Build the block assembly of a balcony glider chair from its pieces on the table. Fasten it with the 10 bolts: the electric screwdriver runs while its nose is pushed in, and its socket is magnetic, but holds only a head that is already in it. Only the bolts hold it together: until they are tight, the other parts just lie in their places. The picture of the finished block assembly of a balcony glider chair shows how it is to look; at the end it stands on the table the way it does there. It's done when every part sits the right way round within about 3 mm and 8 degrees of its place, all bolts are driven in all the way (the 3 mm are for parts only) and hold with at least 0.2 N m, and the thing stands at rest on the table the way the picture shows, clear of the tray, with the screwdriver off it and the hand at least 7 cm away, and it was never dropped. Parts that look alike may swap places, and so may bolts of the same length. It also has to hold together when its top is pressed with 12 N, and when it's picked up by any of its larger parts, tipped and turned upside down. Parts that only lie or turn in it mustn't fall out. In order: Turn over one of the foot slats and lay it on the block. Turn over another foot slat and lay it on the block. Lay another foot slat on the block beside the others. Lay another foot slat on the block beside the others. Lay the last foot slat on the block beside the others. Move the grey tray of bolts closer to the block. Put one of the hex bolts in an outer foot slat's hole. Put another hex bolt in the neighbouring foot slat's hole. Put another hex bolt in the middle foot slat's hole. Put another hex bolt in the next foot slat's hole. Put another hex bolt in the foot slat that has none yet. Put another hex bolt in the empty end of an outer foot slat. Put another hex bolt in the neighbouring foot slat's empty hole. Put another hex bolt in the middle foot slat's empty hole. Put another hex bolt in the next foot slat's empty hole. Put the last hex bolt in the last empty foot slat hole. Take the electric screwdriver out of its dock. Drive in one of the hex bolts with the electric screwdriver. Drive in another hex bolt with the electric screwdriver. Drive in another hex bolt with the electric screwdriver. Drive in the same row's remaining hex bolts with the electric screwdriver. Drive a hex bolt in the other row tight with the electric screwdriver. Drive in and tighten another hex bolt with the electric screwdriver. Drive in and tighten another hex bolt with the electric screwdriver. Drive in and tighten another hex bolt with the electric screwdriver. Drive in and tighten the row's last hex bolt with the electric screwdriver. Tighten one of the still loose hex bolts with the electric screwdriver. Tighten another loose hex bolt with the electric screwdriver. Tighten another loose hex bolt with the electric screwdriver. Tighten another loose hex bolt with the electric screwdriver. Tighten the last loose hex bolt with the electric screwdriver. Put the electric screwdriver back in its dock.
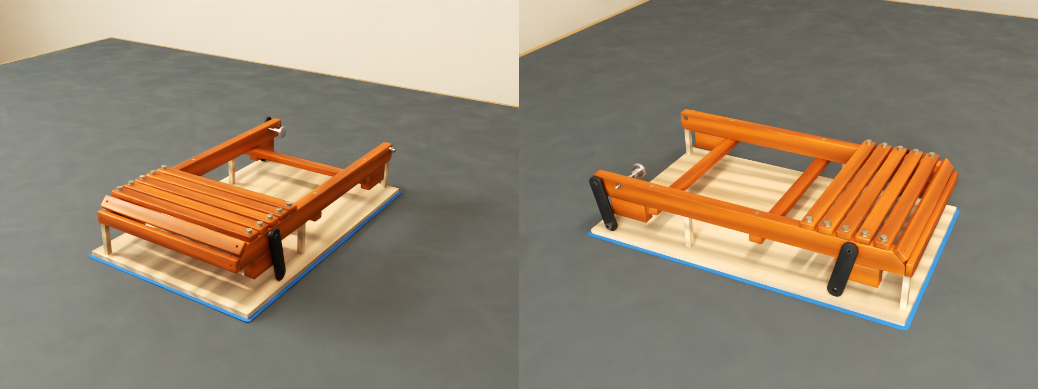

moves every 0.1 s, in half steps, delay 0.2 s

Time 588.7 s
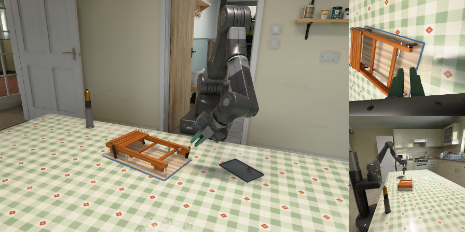C518 R524600473449579536582557491010e562486512

R551504494521472492500
R549504493521472494500
R549504493521470494500
R549506493521470494500
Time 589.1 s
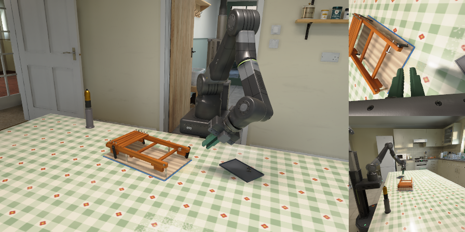C518 R535602471445576536583552518010e570489510

R549504495521472494500
R549504495521472494500
R551504496523472495500
R549506493523472495500
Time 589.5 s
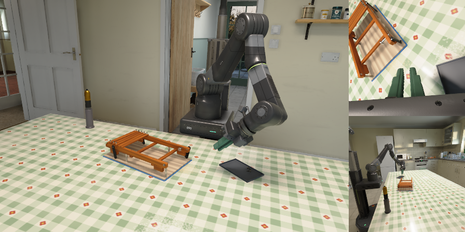C518 R546603470440572535579544543010e578492510

R549508493523472495500
R549508493523472495500
R549510495523472497500
R549512493523472495500
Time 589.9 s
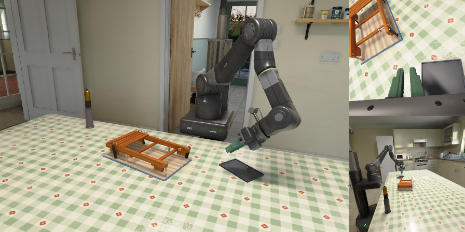C518 R558605468436569534568532566010e586497509

R551516496523474495500
R551518496523474495500
R551520496525474497500
R547524497524474499500
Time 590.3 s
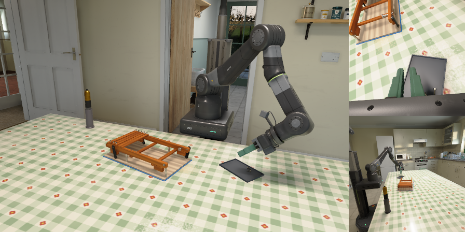C518 R569608466431565532554516583010e594503508

R536536500522476502500
R522542500516482502500
R506538503508490501500
R495528506502496500500
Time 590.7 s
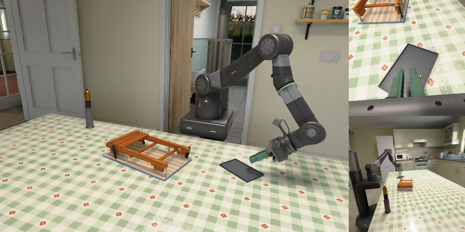C518 R578615465426560530538501593010e602513506

R493516505
hold
hold
hold
